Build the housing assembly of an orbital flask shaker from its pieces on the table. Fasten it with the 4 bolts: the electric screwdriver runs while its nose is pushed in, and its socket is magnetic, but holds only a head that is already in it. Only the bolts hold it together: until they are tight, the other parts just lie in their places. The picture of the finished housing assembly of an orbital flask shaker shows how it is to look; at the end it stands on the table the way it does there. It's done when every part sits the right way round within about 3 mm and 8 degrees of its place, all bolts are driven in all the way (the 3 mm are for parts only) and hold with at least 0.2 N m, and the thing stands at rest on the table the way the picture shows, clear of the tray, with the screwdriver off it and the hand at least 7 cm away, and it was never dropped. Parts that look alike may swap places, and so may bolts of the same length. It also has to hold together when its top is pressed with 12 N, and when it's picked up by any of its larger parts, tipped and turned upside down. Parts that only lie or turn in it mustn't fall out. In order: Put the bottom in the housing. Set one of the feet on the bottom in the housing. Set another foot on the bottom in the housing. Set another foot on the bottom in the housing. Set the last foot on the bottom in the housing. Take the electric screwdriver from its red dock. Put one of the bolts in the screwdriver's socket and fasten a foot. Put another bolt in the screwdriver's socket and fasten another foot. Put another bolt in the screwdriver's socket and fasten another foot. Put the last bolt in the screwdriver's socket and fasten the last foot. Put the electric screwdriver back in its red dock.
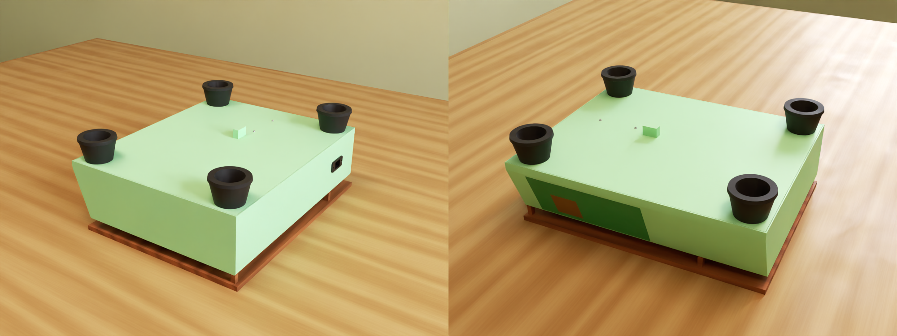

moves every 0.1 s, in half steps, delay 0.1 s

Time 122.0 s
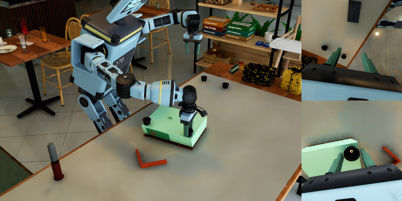C531 R536743571500600500455500411059e461680586 L559698725500600501411499545062e541658799

hold
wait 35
R500498500 L501502504500500500503
R498484501 L509512514
R494466502 L518526530
R484446509 L530538547
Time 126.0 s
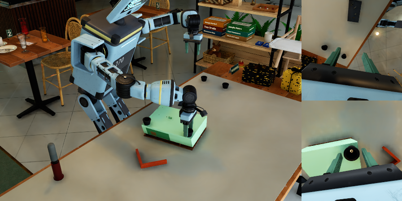C531 R536741571500600500455500411060e461679585 L560699727500600501411500545065e540659800

R471436520 L540548558
R454436528 L545554561
R444444533 L545556561
R433448534 L545562559
R429452534 L545566559e484512522
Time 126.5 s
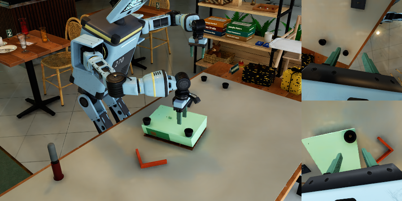C531 R527726577500600499455499411060e450674577 L571713742499600500411499545065e535664809

R432460531 L543568560
R441468526 L543568560
R456474519 L542570558
R469482514e476486491 L538574553
R484492508 L531576544
